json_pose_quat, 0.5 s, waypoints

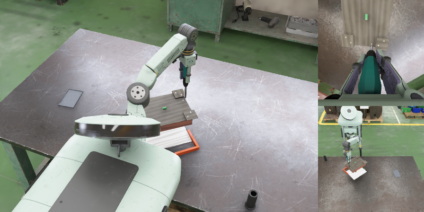R 842 22 336, 0 0 -100, 71 71 -1, 27. Base. Camera -468 -399 1448, 67 29 -69, 39 -92 -1
{"arm": {"position": [0.842, 0.022, 0.336], "rotation": [0.001, -0.382, -0.924, 0.003], "gripper": 0.027}, "base": [0.000, 0.000, 0.000]}

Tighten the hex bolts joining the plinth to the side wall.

{"arm": {"position": [0.842, 0.022, 0.337], "gripper": 0.000}}
